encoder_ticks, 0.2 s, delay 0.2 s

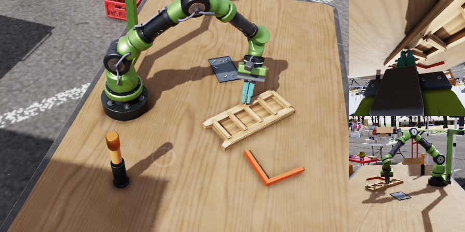R joints -6 42 25 94 -69 81 -62, 424 87 50, 1 -47 -88, 100 2 0, 6. Camera 374 -795 888, -16 65 -74, 97 24 1
1975,2530,2329,3118,1268,2975,1340,6

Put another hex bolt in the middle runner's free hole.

1973,2533,2329,3115,1267,2975,1342,5
